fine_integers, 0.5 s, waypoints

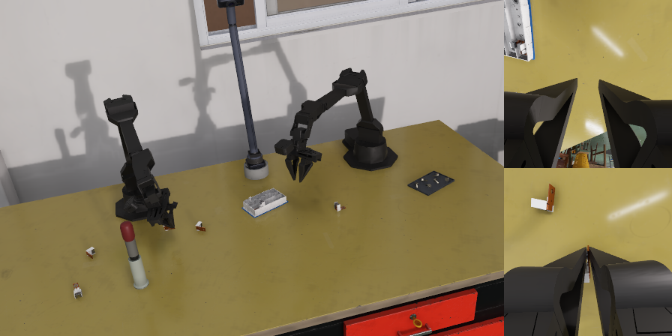R 353 -374 77, -9 24 -97, 93 -31 -17, 3. L 394 61 183, 15 -22 -96, 83 56 0, 23. Camera 1875 -343 1095, -86 15 -49, 23 97 -10
35289,-37447,7745,-23609,-16681,-866,254,39406,6147,18317,13520,25589,-1831,2338

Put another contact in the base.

33943,-23489,9600,-22512,-9693,-311,0,32244,-4272,17460,15818,23465,-2828,2368
